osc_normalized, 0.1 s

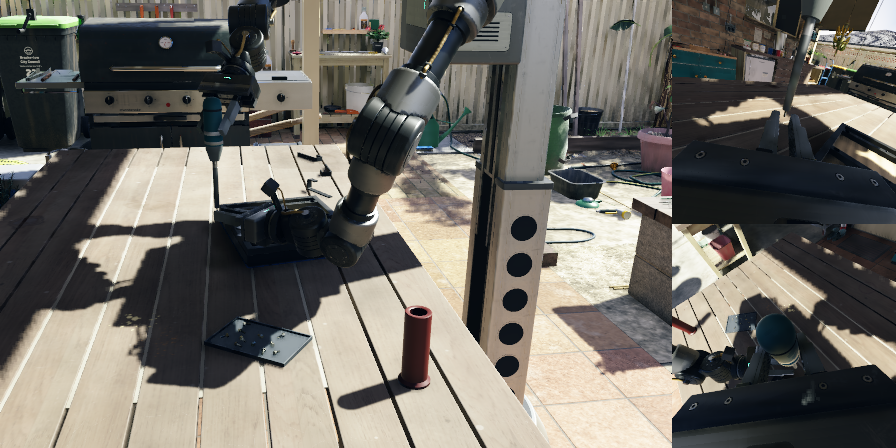R 563 174 287, 33 69 -64, 90 -43 0, 36. L 549 183 110, 82 -58 -2, -58 -82 0, 14. Base. Camera 453 1438 543, -10 -93 -34, -99 10 2

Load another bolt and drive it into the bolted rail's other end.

[-0.027, -0.009, 0.014, -0.001, 0.001, 0.014, 0.99, -0.035, 0.054, -0.008, -0.034, 0.084, 0.007, 0.76, 0.000, 0.000, 0.000]
